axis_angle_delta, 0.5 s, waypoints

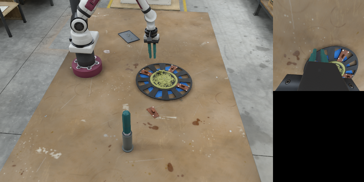R 374 93 813, 10 -1 -99, 98 -15 10, 14. Camera 385 -996 1563, -7 72 -69, 100 10 0

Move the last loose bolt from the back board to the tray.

position: 6.1 -11.5 0.2; rotation: 0.08 -0.08 -0.99 36.2
